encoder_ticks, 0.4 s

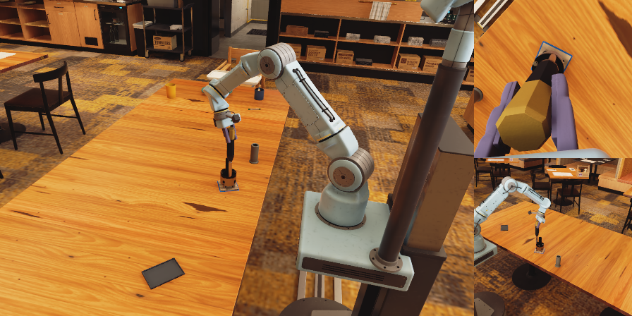R joints 23 42 -7 87 -21 87 -28, 505 -232 250, -34 17 -93, 48 88 -1, 30. Torso joints 576. Base. Camera 219 992 881, 17 -85 -49, -97 -22 4
2314,2529,1971,3040,1806,3035,1728,30,576,0,0,2048

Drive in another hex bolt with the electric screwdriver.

2316,2531,1973,3044,1813,3020,1731,20,576,0,0,2048
